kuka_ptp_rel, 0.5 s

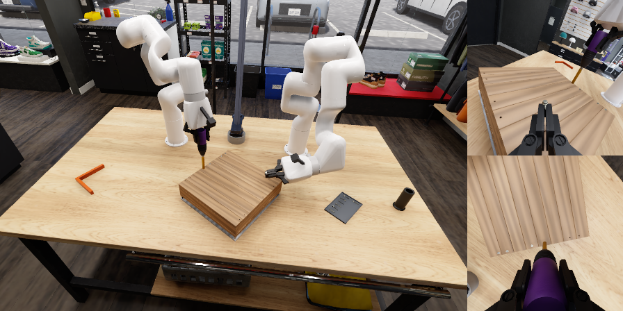R joints 59 -29 -21 140 -11 57 2, 369 -108 262, 15 13 -98, 68 -73 1, 36. L joints 15 9 -28 150 89 86 -138, 430 175 156, 23 -96 -15, -90 -27 34, 2. Camera 1147 87 807, -78 -7 -63, -11 99 3

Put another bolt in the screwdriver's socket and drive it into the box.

R: GRIP(0.0)
L: PTP_REL {A1 5.08, A2 2.26, A3 -0.41, A4 -1.01, A5 5.31, A6 1.82, A7 -2.87}
L: GRIP(0.1)
